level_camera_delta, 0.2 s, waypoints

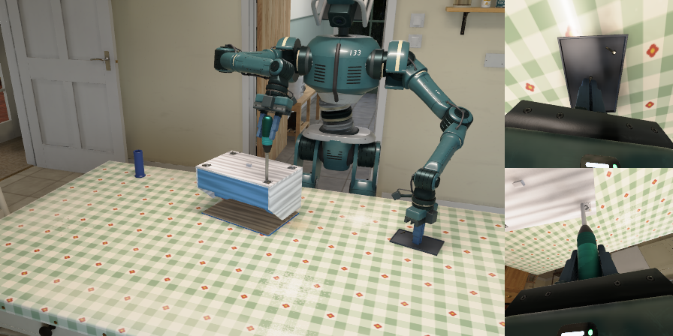R 41 416 1350, -24 89 -38, 85 0 -52, 34. L 525 742 1272, 0 100 1, 76 0 64, 2. Base. Camera 757, 0 36 93, 100 0 0

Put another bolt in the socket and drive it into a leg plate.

R500505500501500500467 L500501500500500500502 B500500500
